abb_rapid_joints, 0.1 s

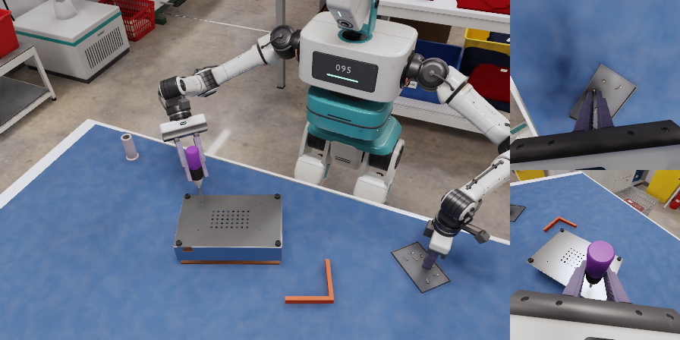R joints 50 49 -24 93 82 -81 -24, 590 -255 226, 46 54 -71, 76 -65 0, 36. L joints 36 66 -41 99 73 -89 -65, 425 399 16, 1 -5 -100, 100 2 0, 8. Torso joints 316. Base. Camera 1268 360 1111, -61 -38 -70, -49 87 -5
T_ROB_R: MoveAbsJ [49.6,49.1,-23.5,93.4,81.8,-80.7,-23.9], vmax, fine, tool0;
T_ROB_R: g_MoveTo 36.2;
T_ROB_L: MoveAbsJ [36.1,66.2,-41.3,99.4,73.4,-89.2,-64.5], vmax, fine, tool0;
T_ROB_L: g_MoveTo 7.9;
Set_torso [315.8];
Set_base [0.0,0.0,0.0];

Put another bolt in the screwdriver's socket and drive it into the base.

T_ROB_R: MoveAbsJ [49.5,49.1,-23.7,93.3,81.7,-80.7,-23.9], vmax, fine, tool0;
T_ROB_R: g_MoveTo 0.4;
T_ROB_L: MoveAbsJ [36.1,65.9,-41.4,99.1,73.2,-89.1,-64.6], vmax, fine, tool0;
T_ROB_L: g_MoveTo 0.0;
Set_base [-0.1,0.1,0.0];
